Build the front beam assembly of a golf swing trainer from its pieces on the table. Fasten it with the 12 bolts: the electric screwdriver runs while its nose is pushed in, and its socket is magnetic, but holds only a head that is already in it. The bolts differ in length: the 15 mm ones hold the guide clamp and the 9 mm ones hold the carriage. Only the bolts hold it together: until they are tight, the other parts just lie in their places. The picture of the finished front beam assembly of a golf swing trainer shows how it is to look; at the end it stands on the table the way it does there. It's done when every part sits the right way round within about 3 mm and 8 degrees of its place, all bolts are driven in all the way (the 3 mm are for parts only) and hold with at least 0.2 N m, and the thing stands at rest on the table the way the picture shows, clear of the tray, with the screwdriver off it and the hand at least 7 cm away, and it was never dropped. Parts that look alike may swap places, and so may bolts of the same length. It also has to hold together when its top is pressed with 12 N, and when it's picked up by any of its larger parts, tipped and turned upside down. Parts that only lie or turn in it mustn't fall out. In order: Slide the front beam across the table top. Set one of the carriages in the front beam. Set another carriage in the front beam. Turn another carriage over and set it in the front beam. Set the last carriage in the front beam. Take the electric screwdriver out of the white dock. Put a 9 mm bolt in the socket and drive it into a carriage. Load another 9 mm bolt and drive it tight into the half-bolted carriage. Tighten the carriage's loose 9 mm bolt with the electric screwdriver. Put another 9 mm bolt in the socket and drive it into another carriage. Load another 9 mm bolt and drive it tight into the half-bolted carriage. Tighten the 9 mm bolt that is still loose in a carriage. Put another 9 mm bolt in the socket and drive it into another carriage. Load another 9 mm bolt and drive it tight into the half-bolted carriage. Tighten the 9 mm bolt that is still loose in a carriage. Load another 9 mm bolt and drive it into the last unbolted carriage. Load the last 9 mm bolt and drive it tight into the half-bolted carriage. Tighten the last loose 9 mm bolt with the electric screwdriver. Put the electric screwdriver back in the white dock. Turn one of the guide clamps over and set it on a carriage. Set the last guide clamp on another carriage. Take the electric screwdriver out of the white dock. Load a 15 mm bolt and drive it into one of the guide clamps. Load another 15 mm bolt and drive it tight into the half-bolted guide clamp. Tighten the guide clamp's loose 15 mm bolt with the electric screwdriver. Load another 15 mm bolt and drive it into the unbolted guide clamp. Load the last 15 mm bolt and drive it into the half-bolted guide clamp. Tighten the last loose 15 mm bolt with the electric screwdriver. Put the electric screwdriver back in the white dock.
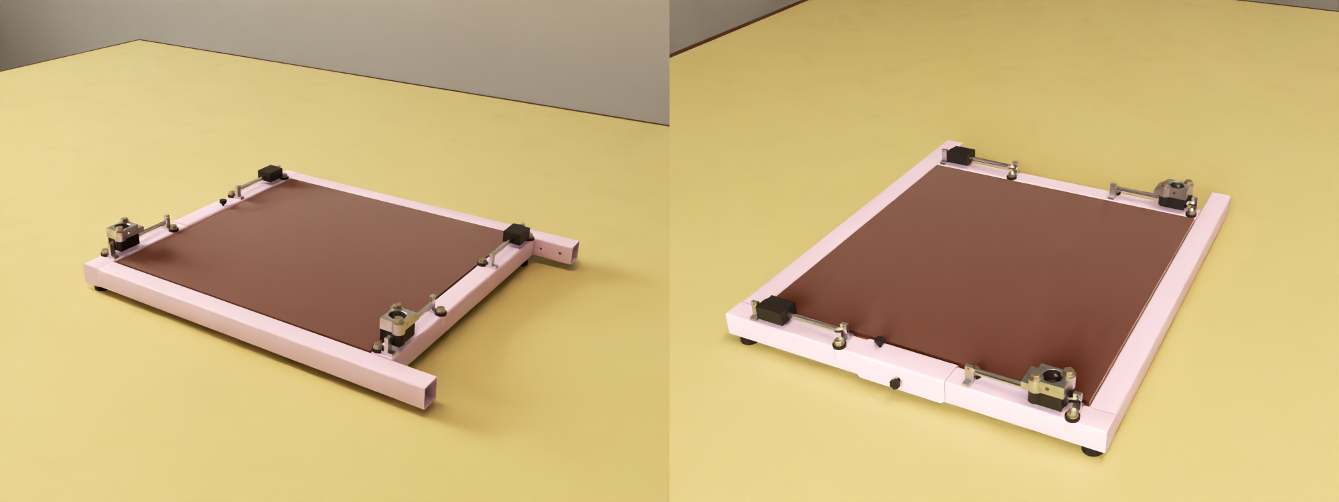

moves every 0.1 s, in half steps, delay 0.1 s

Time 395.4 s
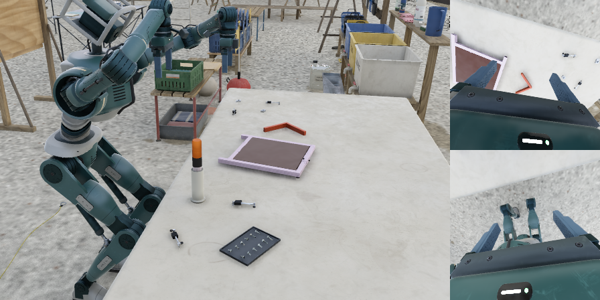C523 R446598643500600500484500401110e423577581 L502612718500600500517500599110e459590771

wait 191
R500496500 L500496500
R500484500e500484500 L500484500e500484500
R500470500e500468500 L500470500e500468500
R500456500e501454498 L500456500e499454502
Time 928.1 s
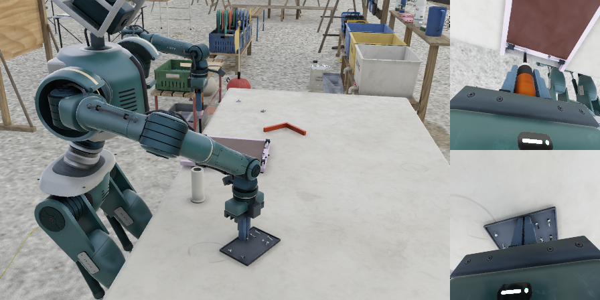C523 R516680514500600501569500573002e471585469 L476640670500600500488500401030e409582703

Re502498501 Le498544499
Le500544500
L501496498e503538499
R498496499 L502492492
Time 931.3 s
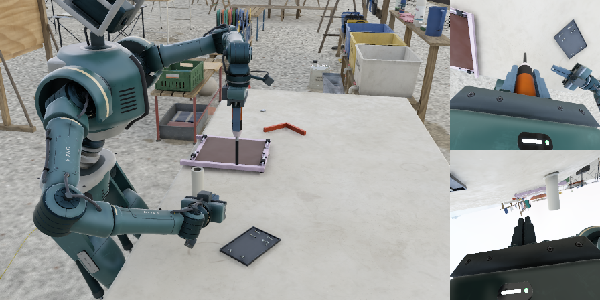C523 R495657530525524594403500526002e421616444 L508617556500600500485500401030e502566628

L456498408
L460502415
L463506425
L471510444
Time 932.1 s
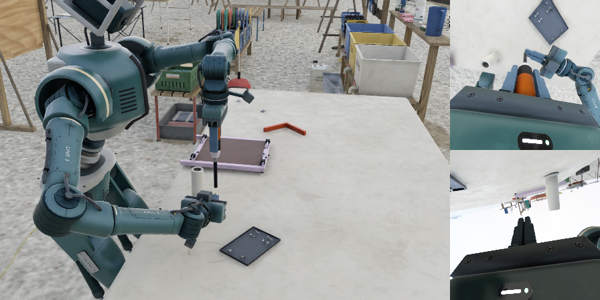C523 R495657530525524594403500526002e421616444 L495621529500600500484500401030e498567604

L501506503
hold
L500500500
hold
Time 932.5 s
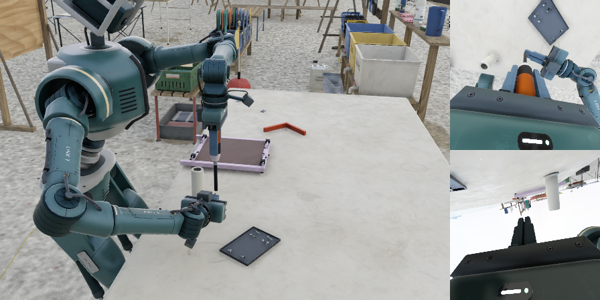C523 R495657530525524594403500526002e421616444 L495622530500600500483500401030e499568605

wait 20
L499502502
L497508501
L497508501
hold
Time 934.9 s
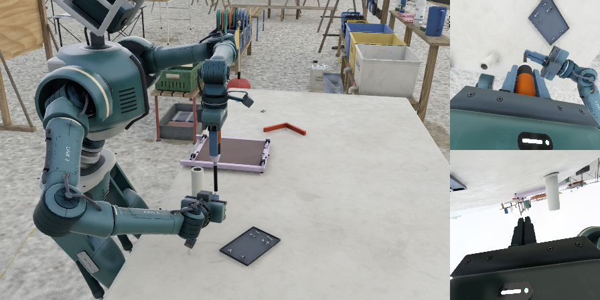C523 R495657530525524594403500526002e421616444 L495624530500600500483500401030e499568605

L499500502500506500500
L502500501500518500500
L502500501500530500500
L501500503500534500500
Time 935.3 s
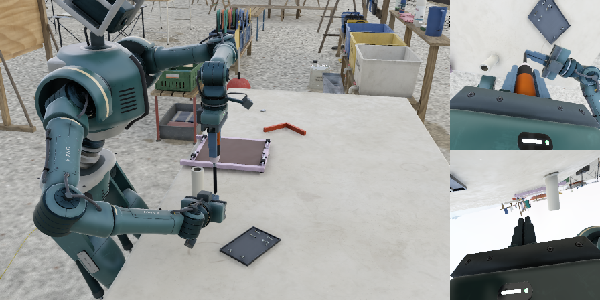C523 R495657530525524594403500526002e421616444 L495624530500600500474500403030e499569605

L499498502500534500500
L499498502500534500500
L497500501500534500500
L498502499500534500500
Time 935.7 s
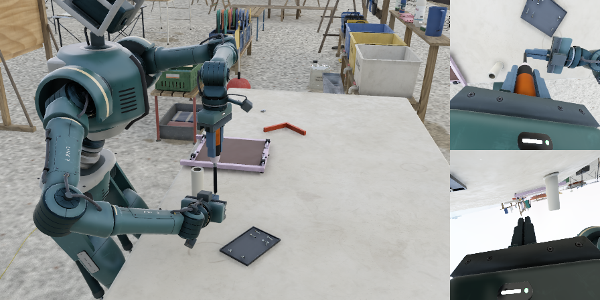C523 R495657530525524594403500526002e421616444 L495624530500600500450500413030e499570605

L499500497500534500500
L501500498500534500500
L503500499500534500500
L504500502500534500500
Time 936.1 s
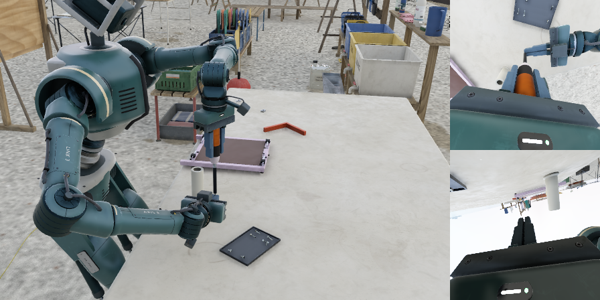C523 R495657530525524594403500526002e421616444 L495625530500600500430500429030e499571605

L503500504500534500500
L502500505501534498500
L502500505501534498500
L500502504501532498500
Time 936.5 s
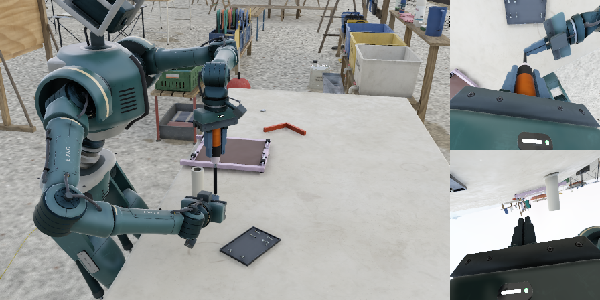C523 R495657530525524594403500526002e421616444 L495625530500600500414499449030e500572606

L499502502501532498500
L496500498501534498500
L497500496500528500500
L501502498500514500500
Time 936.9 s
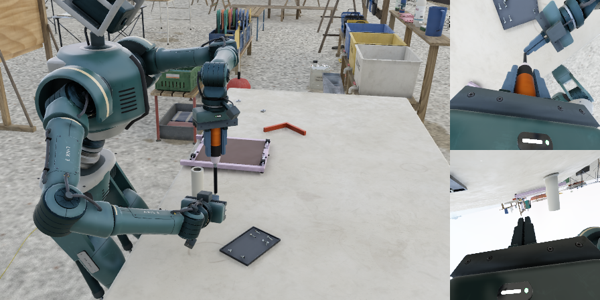C523 R495657530525524594403500526002e421616444 L495625531500600500404500471030e500572605

L503502499500492500500
L500502500500462500500
L500500500500442500500
L498500499500434500500
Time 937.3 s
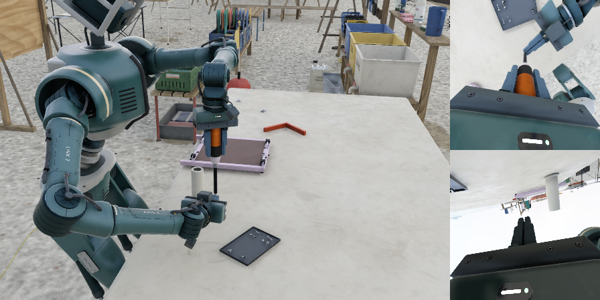C523 R495657530525524594403500526001e421616444 L495625530500600500409500458030e500572605

L499500497500434500500
L499502497501434498500
L499500497501436498500
L500500500500436500500
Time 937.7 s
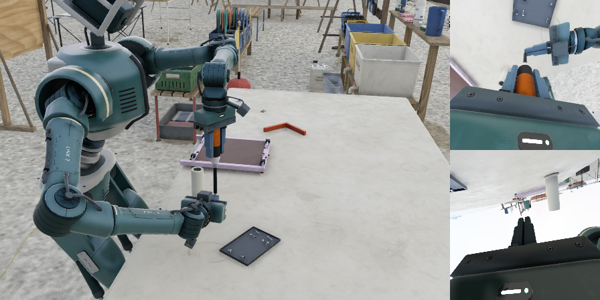C523 R495657530525524594403500526002e421616444 L495625530500600501440500420030e499570605

L500500500498434499500
L500502500500434500500
L501500498500450500500
L500500500501484498500
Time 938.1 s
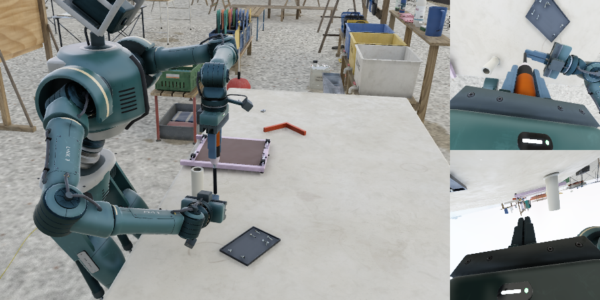C523 R495657530525524594403500526001e421616444 L495625530499600500483500401030e499569605

L500500500501506498500
hold
hold
hold
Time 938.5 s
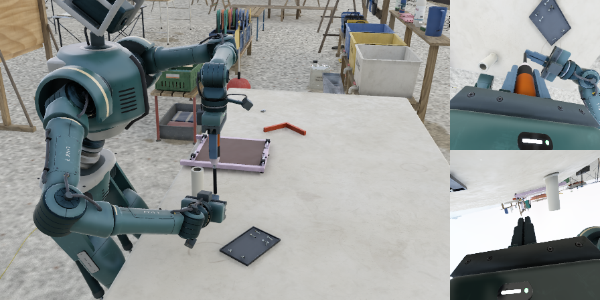C523 R495657530525524594403500526002e421616444 L495625530500600500484500401030e499569605

R498498499
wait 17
L502500501501504498500
L502500501501516498500
L501500503501526498500
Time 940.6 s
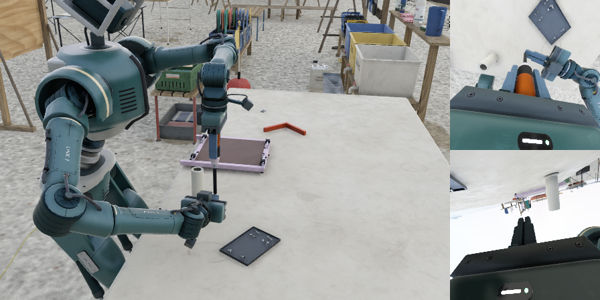C523 R495657530525524594403500526002e421615444 L495625530499600500479500402030e499569605

L499502502501532498500
L500502500501534498500
L501500498501536498500
L503500499500534500500
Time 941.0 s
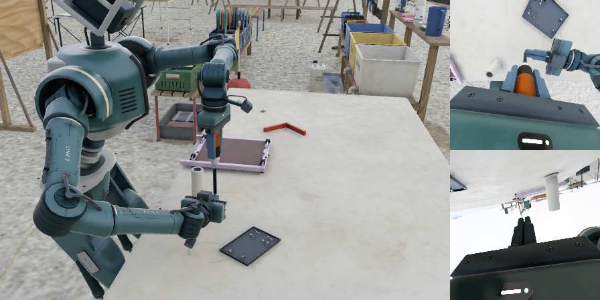C523 R495657530525524594403500526002e421615444 L495625530500600500455500411030e499570605

L503500499500534500500
L504500502499534497500
L504500502499534497500
L503500504499534497500
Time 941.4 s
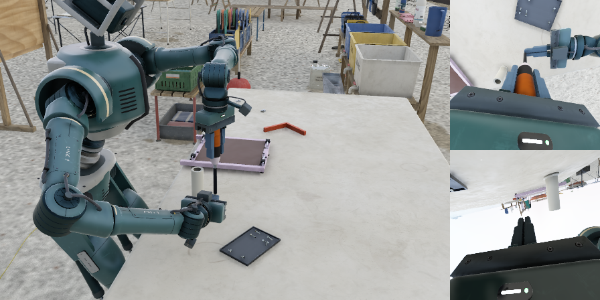C523 R495657530525524594403500526002e421615444 L495625530499600500434499425030e499571605

L502500505501534498500
L500500504501534498500
L499500502501534498500
L498500499502534496500
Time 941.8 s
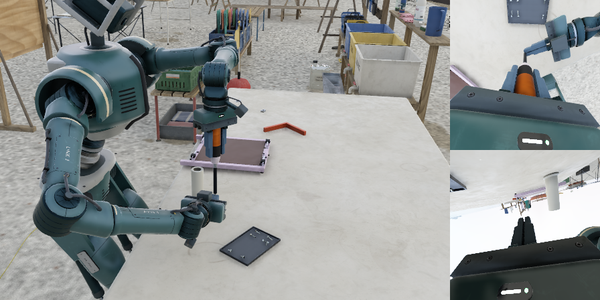C523 R495657530525524594403500526002e421616444 L495625530499600499417499444030e500572606

L499502497501534498500
L502500496501534498500
L504500497501534498500
L504502500501530498500
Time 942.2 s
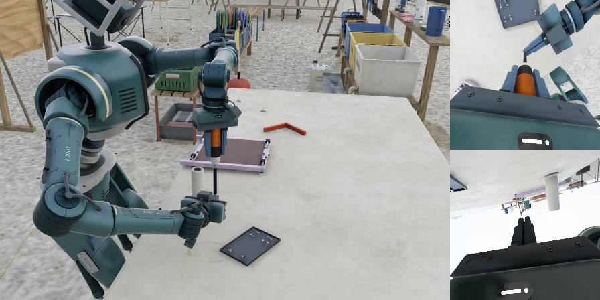C523 R495657530525524594403500526002e421615444 L495625530500600500406500467030e500572605

L504502502500518500500
L503500504499502497500
L501500503499474497500
L499500502501448498500
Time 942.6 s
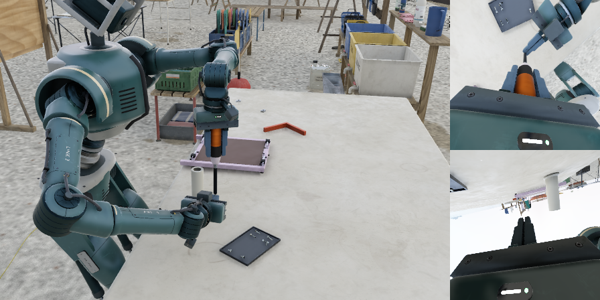C523 R495657530525524594403500526002e421615444 L495625530499600500405499467030e500573605

L500500500501436498500
L500502500501434498500
L500500500501434498500
L501498498501434498500
